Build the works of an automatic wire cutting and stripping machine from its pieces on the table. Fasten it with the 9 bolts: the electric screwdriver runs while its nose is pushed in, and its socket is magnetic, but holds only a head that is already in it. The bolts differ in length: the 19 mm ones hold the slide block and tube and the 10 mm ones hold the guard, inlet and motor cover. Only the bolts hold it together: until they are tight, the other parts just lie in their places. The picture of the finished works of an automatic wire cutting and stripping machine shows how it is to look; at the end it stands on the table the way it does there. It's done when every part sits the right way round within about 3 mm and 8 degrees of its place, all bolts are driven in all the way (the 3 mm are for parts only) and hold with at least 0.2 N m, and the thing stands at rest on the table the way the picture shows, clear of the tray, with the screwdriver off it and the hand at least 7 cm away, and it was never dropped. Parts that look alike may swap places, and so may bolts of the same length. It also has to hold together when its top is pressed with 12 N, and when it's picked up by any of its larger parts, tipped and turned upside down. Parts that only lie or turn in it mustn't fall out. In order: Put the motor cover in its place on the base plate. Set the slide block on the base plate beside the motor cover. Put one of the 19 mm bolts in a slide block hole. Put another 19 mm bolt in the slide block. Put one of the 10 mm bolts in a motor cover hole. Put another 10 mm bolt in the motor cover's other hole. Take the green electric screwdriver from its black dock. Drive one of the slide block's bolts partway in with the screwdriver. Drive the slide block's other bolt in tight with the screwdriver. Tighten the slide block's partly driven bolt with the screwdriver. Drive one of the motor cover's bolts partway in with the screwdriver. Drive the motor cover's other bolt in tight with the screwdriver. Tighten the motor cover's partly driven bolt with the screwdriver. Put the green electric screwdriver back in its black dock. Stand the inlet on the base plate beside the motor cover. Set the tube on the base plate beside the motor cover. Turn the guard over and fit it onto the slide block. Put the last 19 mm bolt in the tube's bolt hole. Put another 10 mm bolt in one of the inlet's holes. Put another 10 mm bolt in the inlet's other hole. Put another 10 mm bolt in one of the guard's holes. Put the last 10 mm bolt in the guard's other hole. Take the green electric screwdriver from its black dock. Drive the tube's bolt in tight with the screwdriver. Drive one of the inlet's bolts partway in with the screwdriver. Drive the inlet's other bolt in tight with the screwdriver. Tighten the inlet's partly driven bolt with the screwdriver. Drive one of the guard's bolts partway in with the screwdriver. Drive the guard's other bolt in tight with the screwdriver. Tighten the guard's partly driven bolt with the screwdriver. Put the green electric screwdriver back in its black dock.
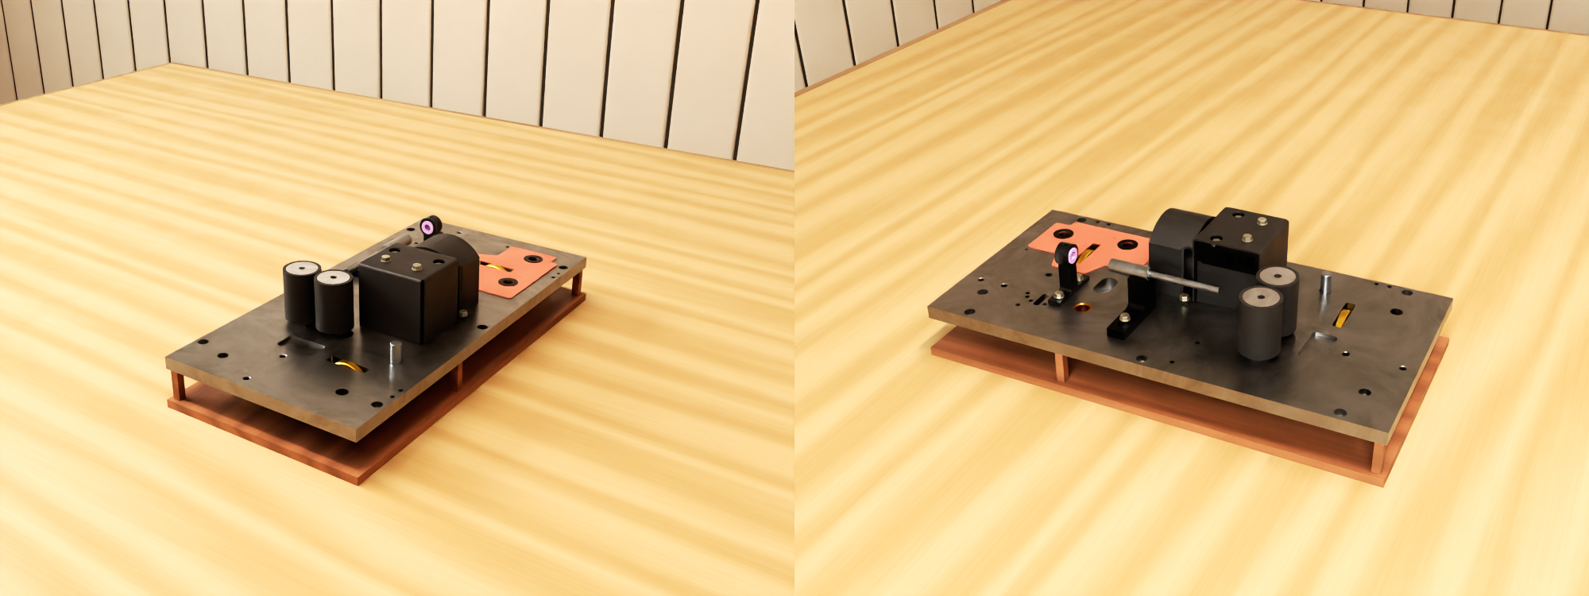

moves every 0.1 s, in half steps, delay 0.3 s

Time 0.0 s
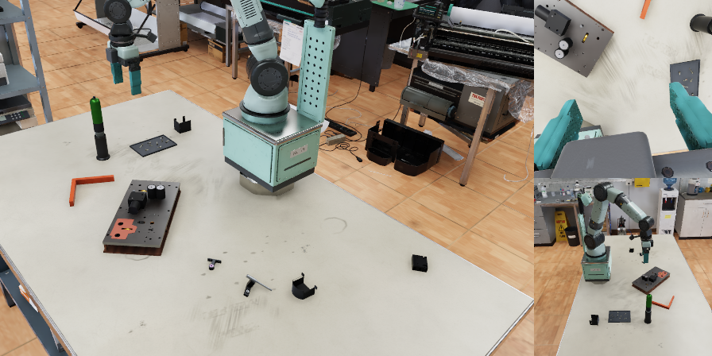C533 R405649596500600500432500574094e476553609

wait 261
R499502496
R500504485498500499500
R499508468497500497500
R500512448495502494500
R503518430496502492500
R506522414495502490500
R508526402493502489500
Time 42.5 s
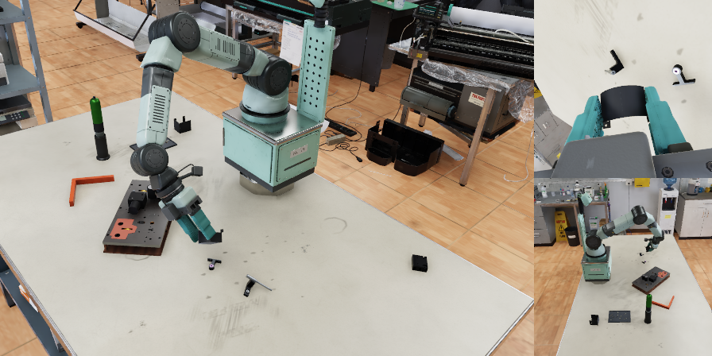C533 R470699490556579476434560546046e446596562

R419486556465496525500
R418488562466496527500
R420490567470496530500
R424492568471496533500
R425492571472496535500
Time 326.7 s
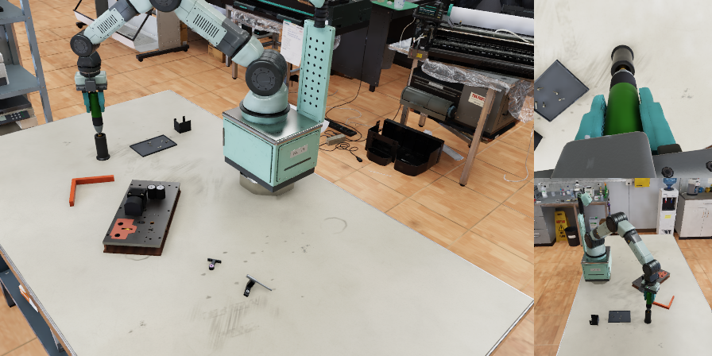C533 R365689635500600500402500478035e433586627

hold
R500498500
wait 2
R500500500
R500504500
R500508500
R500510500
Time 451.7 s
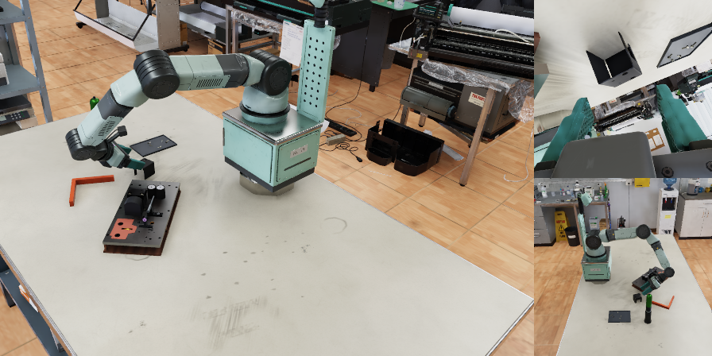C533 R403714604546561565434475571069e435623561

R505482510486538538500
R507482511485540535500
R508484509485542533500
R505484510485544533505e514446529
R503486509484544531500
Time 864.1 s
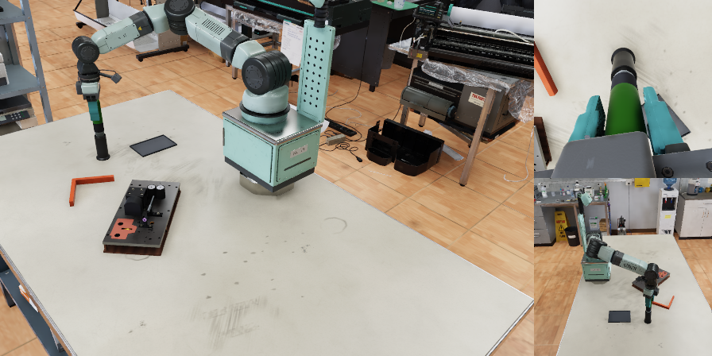C533 R364694635500600500478500598049e436612666

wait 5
R500498500
R500492500
R499482502500500500505
R499466502
R500454500
R500440500
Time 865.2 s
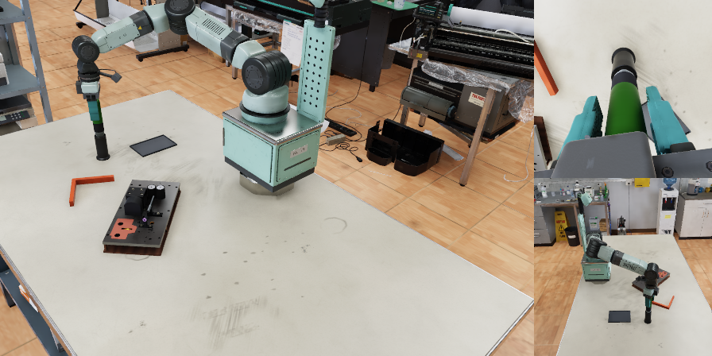C533 R364693635500600500478500598049e436612666

R500434500
R500436500
R502448501
R502466501500500500506
R500478500
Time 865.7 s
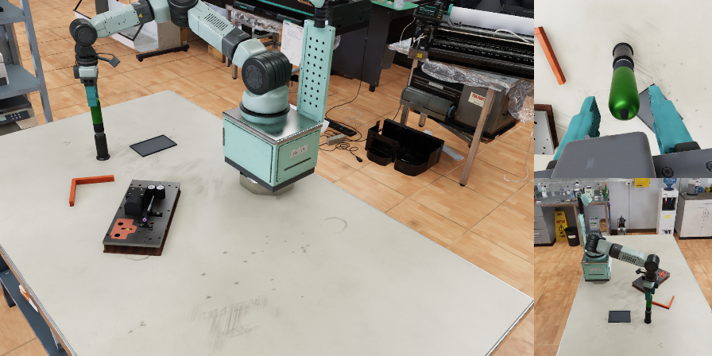C533 R364678636500600500478500598054e438605665

hold
R500498500500500500497
hold
hold
hold
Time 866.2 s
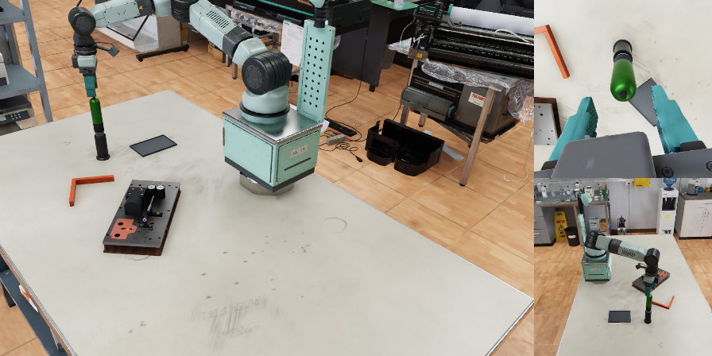C533 R364671636500600500478500598060e440601665

hold
hold
hold
hold
hold
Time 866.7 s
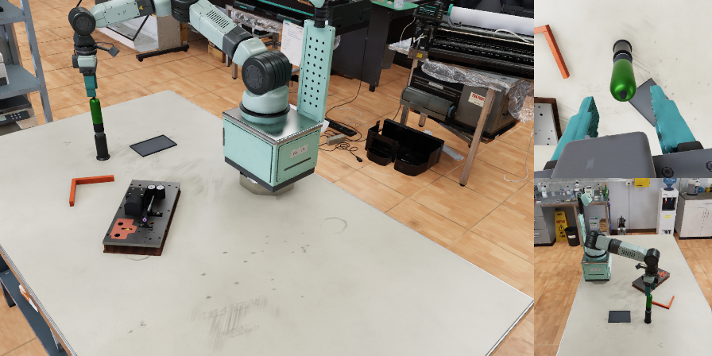C533 R364671636500600500478500598057e440601665

hold
hold
hold
hold
hold
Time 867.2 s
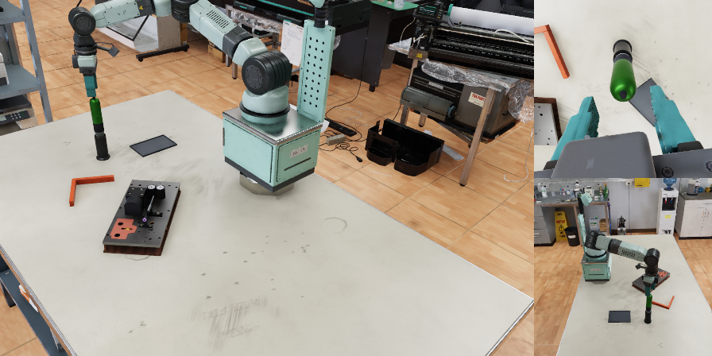C533 R364671636500600500478500598057e440601665

done
